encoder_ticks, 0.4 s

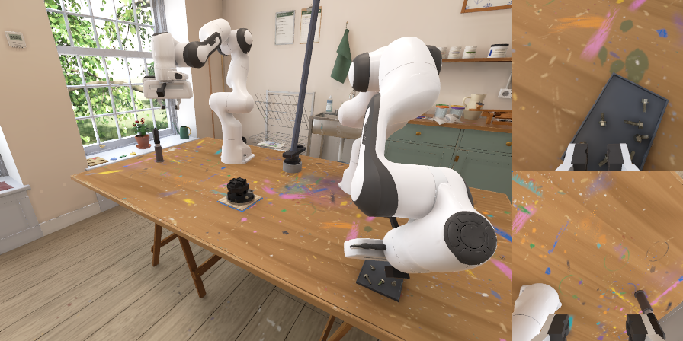R joints 14 -34 -18 147 -10 66 -32, 432 -397 1111, 0 0 -100, 58 -82 0, 47. L joints -13 45 -9 89 13 91 2, 573 517 844, -60 -36 -71, -49 87 -3, 16. Camera 1137 532 1252, -77 -52 -37, -56 83 0
2206,1666,1849,3719,1930,2795,1688,47,1905,2564,1944,3059,2198,3083,2069,16

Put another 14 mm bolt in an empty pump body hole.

2206,1667,1848,3719,1930,2795,1687,47,1906,2594,1940,3064,2198,3056,2084,16
